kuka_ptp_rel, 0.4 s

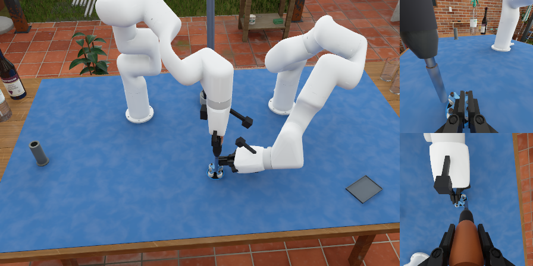R joints -3 6 41 111 -4 64 148, 454 -29 233, 0 1 -100, 95 -30 0, 38. L joints -18 38 36 125 67 57 -150, 423 8 66, -28 -91 -31, -95 30 0, 5. Camera 1238 -154 1045, -70 6 -71, 8 100 0

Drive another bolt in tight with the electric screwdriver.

R: PTP_REL {A1 1.24, A2 1.97, A3 0.20, A4 -1.79, A5 -1.47, A6 0.37, A7 1.90}
R: GRIP(27.9)
L: PTP_REL {A1 -0.08, A2 -0.14, A3 0.04, A4 0.31, A5 0.14, A6 -0.03, A7 -0.20}
L: GRIP(7.6)
